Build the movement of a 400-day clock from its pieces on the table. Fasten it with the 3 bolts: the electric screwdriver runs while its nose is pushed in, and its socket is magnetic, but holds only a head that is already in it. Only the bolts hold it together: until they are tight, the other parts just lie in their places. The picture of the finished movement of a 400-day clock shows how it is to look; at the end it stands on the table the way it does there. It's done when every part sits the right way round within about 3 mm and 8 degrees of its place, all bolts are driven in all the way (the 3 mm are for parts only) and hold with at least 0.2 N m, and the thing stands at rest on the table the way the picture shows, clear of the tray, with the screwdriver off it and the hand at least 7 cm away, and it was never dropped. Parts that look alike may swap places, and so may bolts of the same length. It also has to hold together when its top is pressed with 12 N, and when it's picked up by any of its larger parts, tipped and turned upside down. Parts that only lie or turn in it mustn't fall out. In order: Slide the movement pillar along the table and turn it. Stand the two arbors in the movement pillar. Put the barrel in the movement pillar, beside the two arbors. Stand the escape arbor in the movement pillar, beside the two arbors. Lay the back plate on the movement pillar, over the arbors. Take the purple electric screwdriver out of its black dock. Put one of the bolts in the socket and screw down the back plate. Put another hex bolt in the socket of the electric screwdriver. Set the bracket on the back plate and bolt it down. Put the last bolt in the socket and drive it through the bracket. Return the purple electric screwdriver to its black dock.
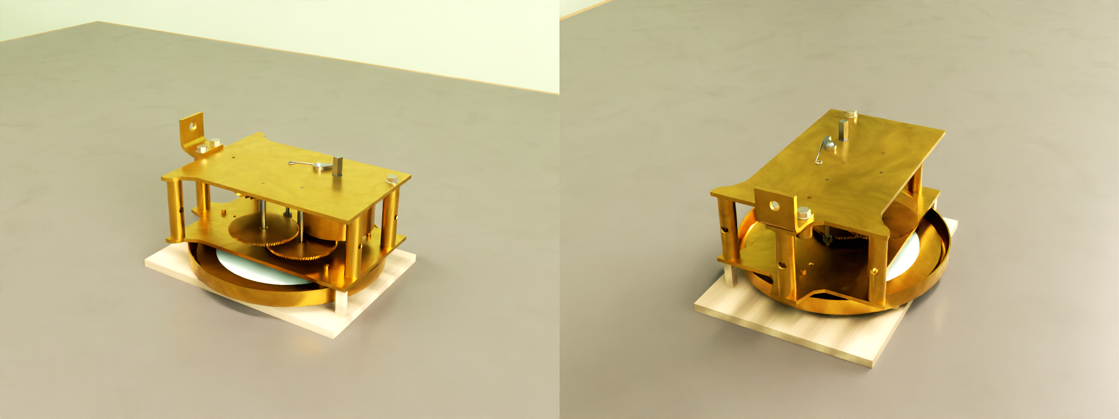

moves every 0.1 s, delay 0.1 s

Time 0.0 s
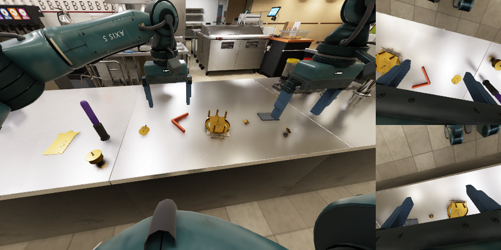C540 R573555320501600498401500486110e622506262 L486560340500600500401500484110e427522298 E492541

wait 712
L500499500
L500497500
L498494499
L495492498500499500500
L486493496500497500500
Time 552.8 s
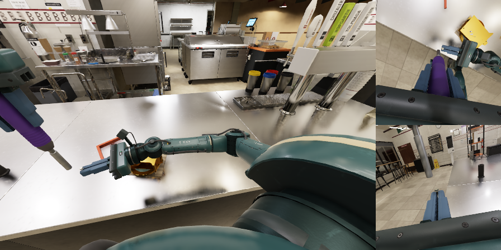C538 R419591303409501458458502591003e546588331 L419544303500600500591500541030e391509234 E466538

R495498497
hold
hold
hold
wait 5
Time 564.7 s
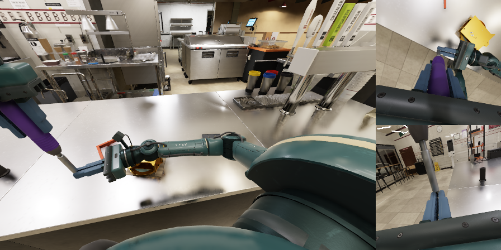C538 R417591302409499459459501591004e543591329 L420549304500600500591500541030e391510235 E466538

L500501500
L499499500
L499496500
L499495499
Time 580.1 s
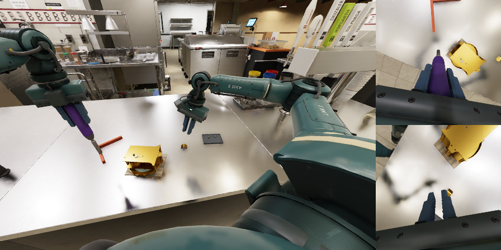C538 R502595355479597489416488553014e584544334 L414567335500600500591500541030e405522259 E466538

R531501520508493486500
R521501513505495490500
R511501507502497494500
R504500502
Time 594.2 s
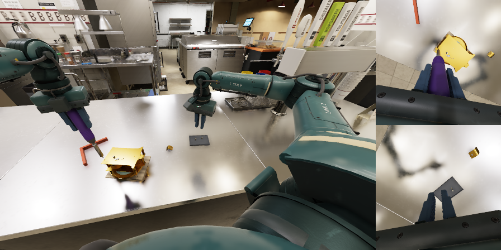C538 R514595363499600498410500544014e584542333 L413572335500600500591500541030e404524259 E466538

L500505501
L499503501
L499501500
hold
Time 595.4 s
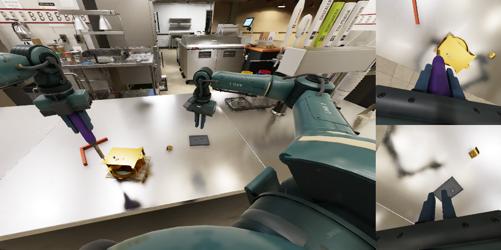C538 R514595363499600498410500544014e584542333 L412574335500600500591500541030e403526259 E466538

hold
L501500500
hold
hold
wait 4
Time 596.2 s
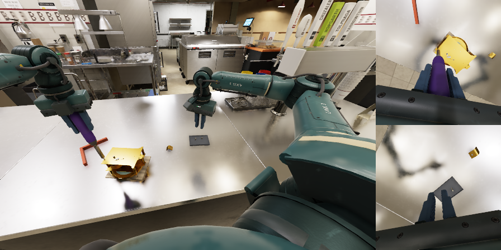C538 R514595363499600498410500544014e584542333 L413575335500600500591500541030e403526259 E466538

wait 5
L500499501
hold
hold
hold
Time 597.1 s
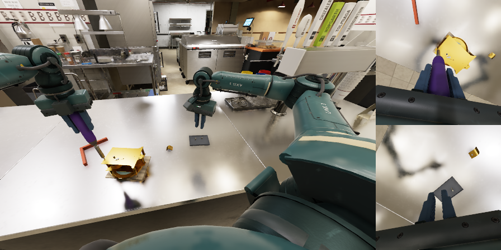C538 R514595363499600498410500544014e584542333 L413575335500600500591500541030e404526259 E466538

hold
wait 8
L500498499
hold
hold
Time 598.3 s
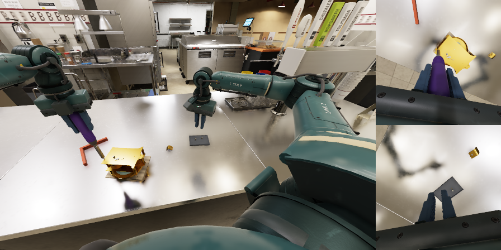C538 R514595363499600498410500544014e584542333 L412574335500600500591500541030e404526259 E466538

L500499500
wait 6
L500500500
L500502500
L500504500
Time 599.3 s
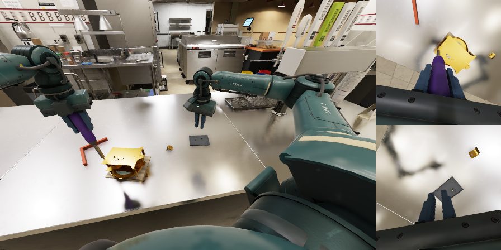C538 R514595363499600498410500544014e584542333 L412575335500600500591500541030e403526259 E466538

L500505500
L500505500
L500506500
hold
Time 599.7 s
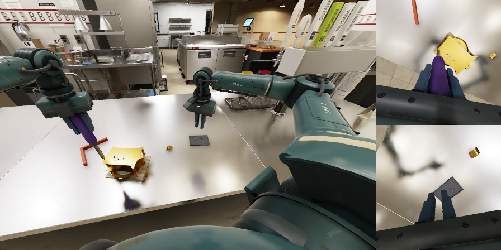C538 R514595363499600498410500544014e584542334 L412576335500600500591500541030e403526259 E466538

hold
hold
hold
hold
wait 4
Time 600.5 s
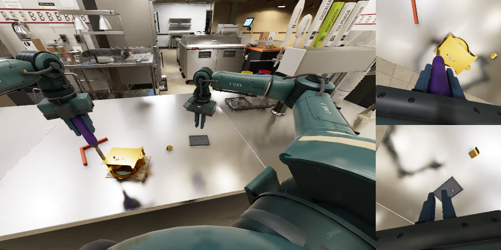C538 R514595363499600498410500544014e584542333 L412577335500600500591500541030e403527259 E466538

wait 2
L500499500
L500501500
L500504500
L500506500
L500507500
hold
L499506500
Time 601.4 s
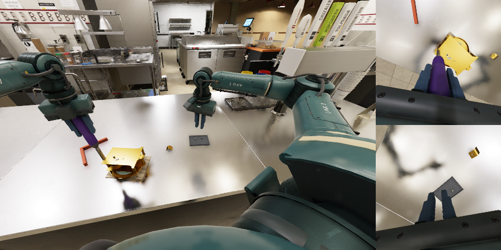C538 R514595363499600498410500544014e584542334 L412578335500600500591500541030e403528259 E466538

hold
hold
hold
hold
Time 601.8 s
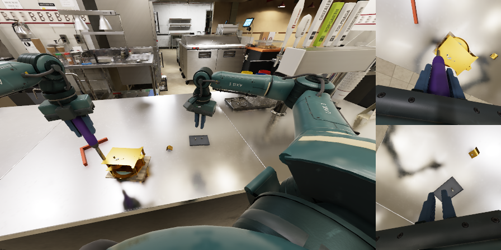C538 R514595363499600498410500544014e584542334 L412578335500600500591500541030e402528259 E466538

L500506500
hold
hold
hold
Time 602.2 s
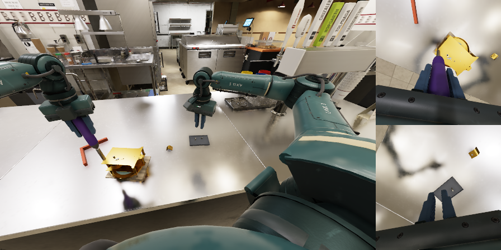C538 R514595363499600498410500544014e584542334 L412579335500600500591500541030e402528259 E466538

hold
L499506501
hold
hold
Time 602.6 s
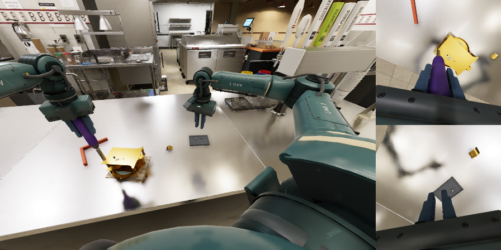C538 R514595363499600498410500544014e584542334 L412579335500600500591500541030e402528260 E466538

L500505500
hold
hold
L499506500
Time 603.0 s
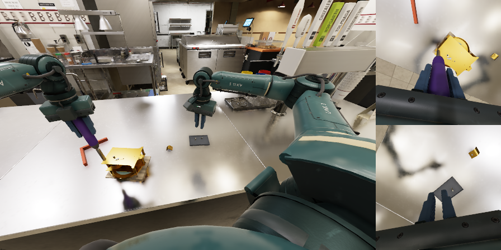C538 R514595363499600498410500544014e584542334 L412579335500600500591500541030e402528259 E466538

hold
hold
hold
L500506501
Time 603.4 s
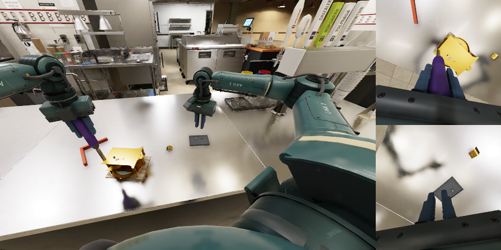C538 R514595363499600498410500544014e584542334 L412579335500600500591500541030e402528259 E466538

hold
hold
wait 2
L499506500
hold
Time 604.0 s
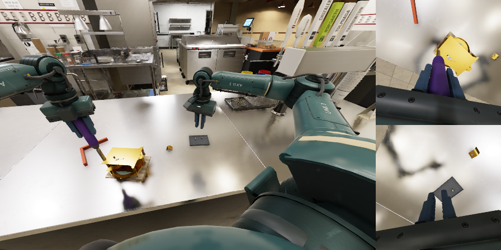C538 R514595363499600498410500544014e584542334 L412579335500600500591500541030e403528260 E466538

hold
hold
hold
hold
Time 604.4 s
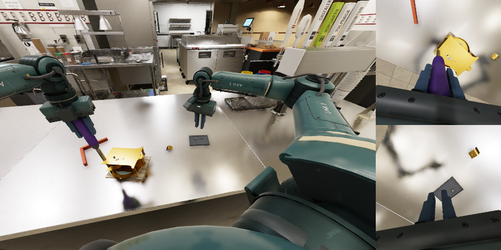C538 R514595363499600498410500544014e584542334 L412580335500600500591500541030e402528259 E466538

hold
hold
Le496518501
hold
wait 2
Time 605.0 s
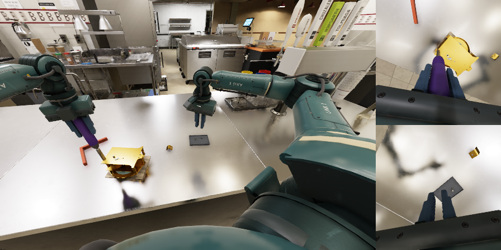C538 R514594363499600498410500544014e584541334 L412579335500600500591500541030e402532260 E466538

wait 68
R500501501500500500503
R500503502
R501506505501501499495 L500504500
R504513512502501499500 L500502500
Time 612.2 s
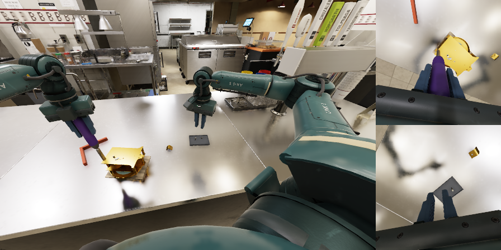C538 R514595363499600498410500544017e584542334 L412579335500600500591500541030e402532260 E466538

R507521519503502498500 L500499500
R509528526504503497500 L500495501
R511532530505503497500 L499491500
R511534532506503497500 L499484495
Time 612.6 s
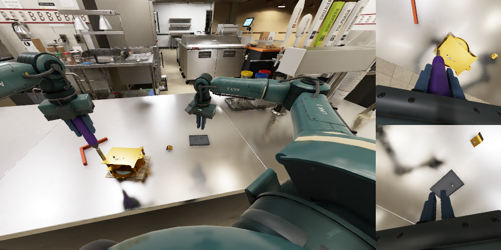C538 R517603371502600502412501547011e583544334 L413578335500600500591500541030e402531260 E466538

R511535531506503497500 L499480488
R509534528506502498500 L497482478
R508532523505502498500e491506504 L496485467
R506526515 L494486458
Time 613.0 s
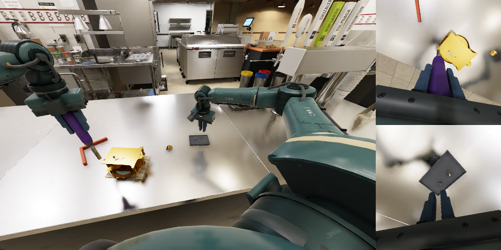C538 R522618384507599509414501551011e579548336 L412571330500600500591500541030e398527255 E466538

R504519508502501500500 L492487454
R503513503 L492487452
R501507501501500500500 L494486452
L495488457
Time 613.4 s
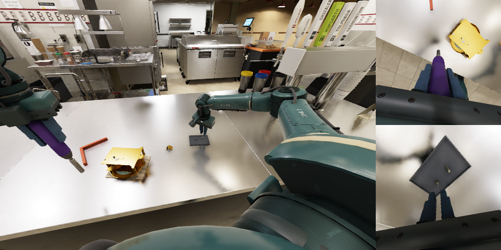C538 R524627388508599512415500552011e577551337 L409566311500600501591500541030e386525239 E466538

L496490465499499500500
L497493477
L499495487
hold
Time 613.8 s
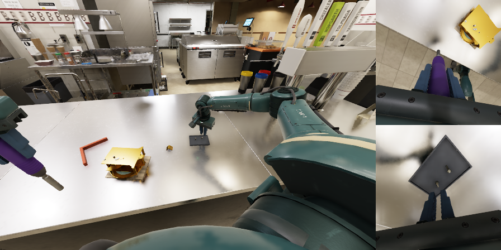C538 R524628388508599513415500552011e577551337 L407562296500600500591500542030e381525226 E466538

hold
L500499500
hold
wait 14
R500501500500500500503
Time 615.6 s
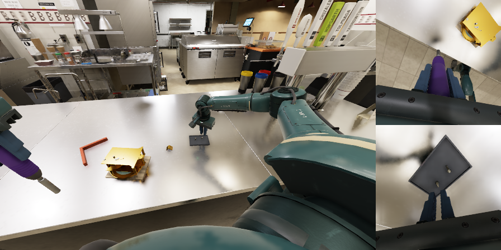C538 R524628388508599513415500552011e577551337 L407561295500600500591500542030e381524225 E466538

R500503500501500499500
R500507500503500498496
R500512500505500497500
R500514500505500497500
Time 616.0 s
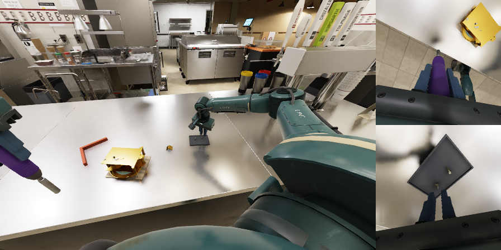C538 R524630388510598516415500552009e576551337 L407561295500600500591500542030e381524225 E466538

R500512501504500498500
R501510501
R501506500
R500503499
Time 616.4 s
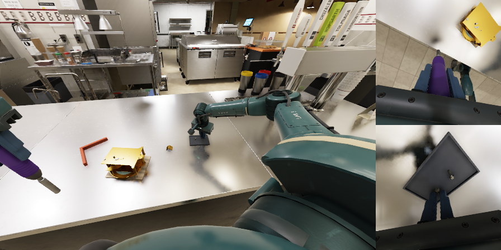C538 R524635389513597520415500552009e575553338 L407561295500600500591500542030e381524225 E466538

hold
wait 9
R500503499500500500491
hold
hold
